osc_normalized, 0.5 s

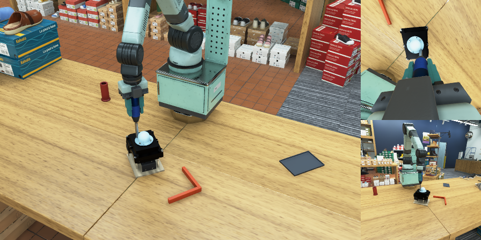R 420 -14 247, 0 0 -100, 82 -57 0, 33. Camera 1320 670 973, -72 -40 -57, -48 88 0

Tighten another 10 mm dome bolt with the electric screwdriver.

[0.000, 0.000, -0.006, 0.000, 0.000, 0.000, 0.99]
